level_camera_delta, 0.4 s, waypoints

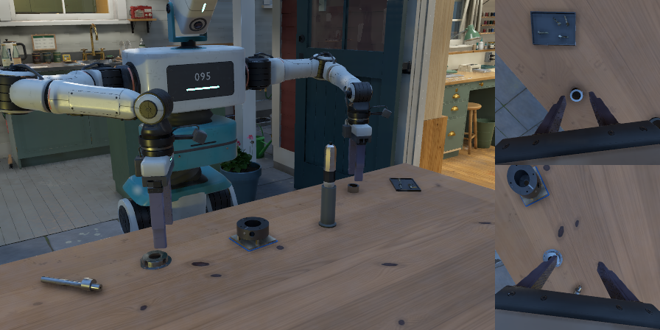R -180 418 888, 0 100 0, 5 0 -100, 100. L 336 479 1415, 0 100 0, 7 0 -100, 58. Base. Camera 540, 0 30 95, 100 1 0

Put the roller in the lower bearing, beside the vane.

R500500500500500500500 L496534504500500500492 B500500500
